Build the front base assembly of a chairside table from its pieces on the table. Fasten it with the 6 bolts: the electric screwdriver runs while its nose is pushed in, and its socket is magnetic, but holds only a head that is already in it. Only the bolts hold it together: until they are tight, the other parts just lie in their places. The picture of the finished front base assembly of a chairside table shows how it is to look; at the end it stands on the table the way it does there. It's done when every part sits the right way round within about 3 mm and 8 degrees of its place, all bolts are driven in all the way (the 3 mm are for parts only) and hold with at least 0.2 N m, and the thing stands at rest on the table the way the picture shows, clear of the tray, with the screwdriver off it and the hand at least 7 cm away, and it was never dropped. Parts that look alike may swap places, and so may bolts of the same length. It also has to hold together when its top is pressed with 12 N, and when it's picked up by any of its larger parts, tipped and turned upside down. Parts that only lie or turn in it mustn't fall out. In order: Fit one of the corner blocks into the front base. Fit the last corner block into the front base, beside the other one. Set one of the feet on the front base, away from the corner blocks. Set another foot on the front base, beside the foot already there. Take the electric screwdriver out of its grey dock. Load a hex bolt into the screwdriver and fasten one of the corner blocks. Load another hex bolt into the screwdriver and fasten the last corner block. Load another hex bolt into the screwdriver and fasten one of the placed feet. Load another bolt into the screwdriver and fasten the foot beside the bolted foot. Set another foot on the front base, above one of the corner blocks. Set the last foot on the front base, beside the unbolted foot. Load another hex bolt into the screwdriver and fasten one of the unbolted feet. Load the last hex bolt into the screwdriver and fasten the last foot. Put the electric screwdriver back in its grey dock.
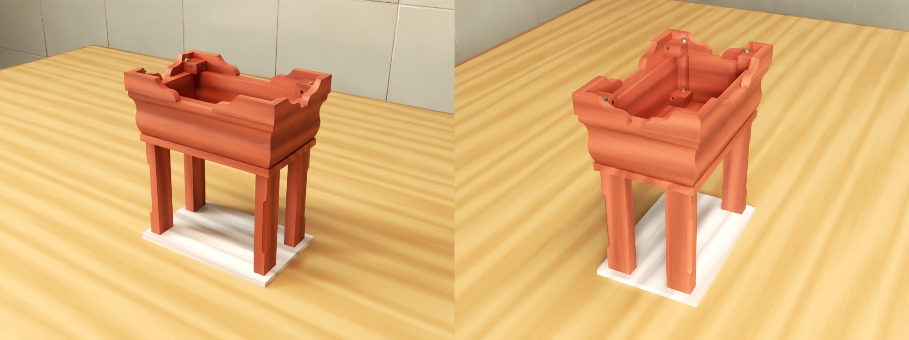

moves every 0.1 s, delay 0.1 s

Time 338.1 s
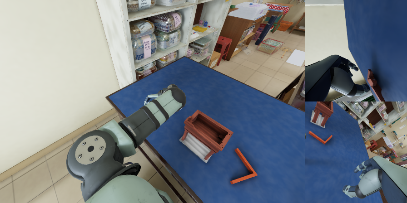C548 R671590218499600500504500600026t513513605i512566606m505536562r492534555e603542179 L489657377454571446576500434027t513488605i513434605m505463562r492466555e517583327 E548548

L491509491
L492509493
L493508494
L493508494
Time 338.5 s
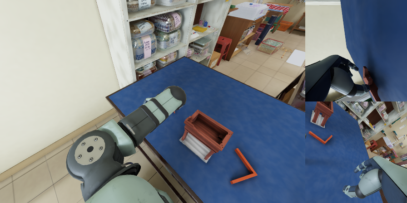C548 R671590218499600500504500600026t513513605i512566606m505536562r492534555e603542179 L486661374453571447574500433027t513488605i513434605m505463562r492466555e517582327 E548548

L494506495
L495505496
L496504496
L496503497t500499500i500501500
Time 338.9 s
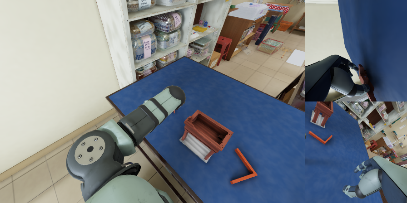C548 R671590218499600500504500600026t513513605i512566606m505536562r492534555e603542179 L485664372453571447574500433027t513488605i513434605m505463562r492466555e516582328 E548548

Lt500496500i500504500
L498500499t500492500i500508500
Lt500495500i500505500
L499500500t500496500i500506500
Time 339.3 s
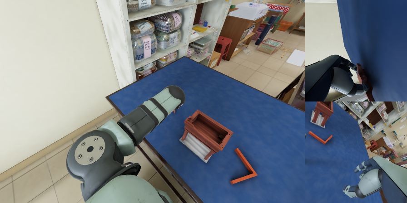C548 R671590218499600500504500600026t513513605i512566606m505536562r492534555e603542179 L484665371453570447574500433021t513484605i513438605m505463562r492466555e516582328 E548548

L499500500t500496500i500504500
Lt500496500
Lt500495499i500506499
Lt501486496i502516495m500500498r500500498
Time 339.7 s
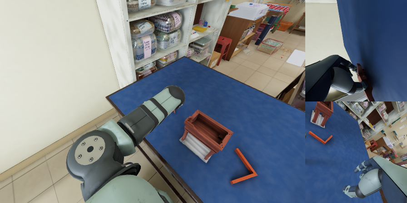C548 R671590218499600500504500600026t513513605i512566606m505536562r492534555e603542179 L484665371453570447574500433015t513480605i513442606m505463562r492466555e516582328 E548548

Lt502479493i504522492m500500497
Lt501482494i503519493r500500497
Lt501482495i502518494m500500497
Lr500500498
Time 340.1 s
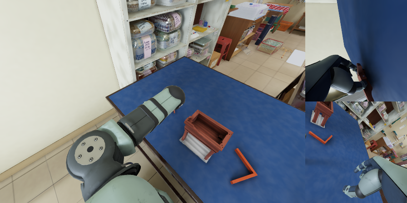C548 R671590218499600500504500600026t513513605i512566606m505536562r492534555e603542179 L484665371453570447574500433012t513478604i514444605m505463559r492466553e516582328 E548548

Lt501483496i502517495m500500497r500500498
Lt501485496i502515496r500500498
Lt501488497i502513497m500500497r500500498
Lt501491498i502510497r500500498
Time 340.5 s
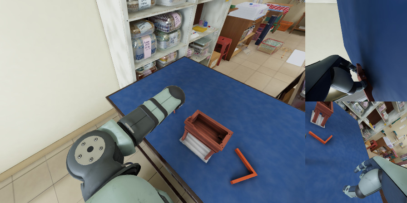C548 R671590218499600500504500600026t513513605i512566606m505536562r492534555e603542179 L484665371453570447574500433012t513479604i512444605m506463556r492466550e516582328 E548548

Lt500494499i501507498m500500498r500499498
Lt500496499i501505499m500499499
Lm500499501r500499500
Lm500500502r500500501
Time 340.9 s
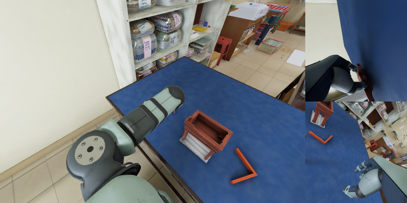C548 R671590218499600500504500600026t513513605i512566606m505536562r492534555e603542179 L484665371453570447574500433014t513480605i513444605m506463554r492465548e516582328 E548548

Lt501494499i501507499r500500502
Li501507498r500500501
Lt501492499i501508498r500499500
L498495499t500493499m500500499
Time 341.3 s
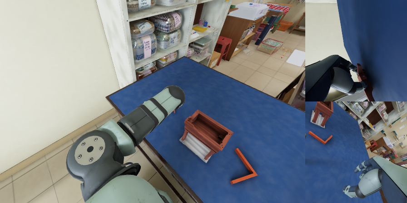C548 R671590218499600500504500600026t513513605i512566606m505536562r492534555e603542179 L484665371453570447574500433014t513480605i513444605m506463555r492465549e516582328 E548548

L498489499500501499500t500492498
L499486500500503496500t500493498i500507498r500500499
L500487500501506491500i500506499
L500490501502509486500t501492498i501507498
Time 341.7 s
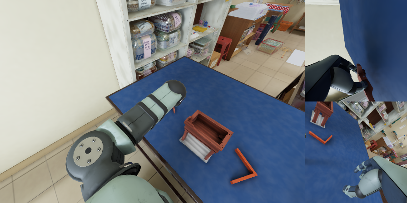C548 R671590218499600500504500600026t513513605i512566606m505536562r492534555e603542179 L484661371454573449572497431014t513480604i512444605m506463555r492464549e516576328 E548548

L500493501502511482500t501489498i502510497
L499494501502512480500m500499499
L500495500503514478500t501488497i502512496r500499499e470460507
L500497500503515477500t501486496i502513496m500499499
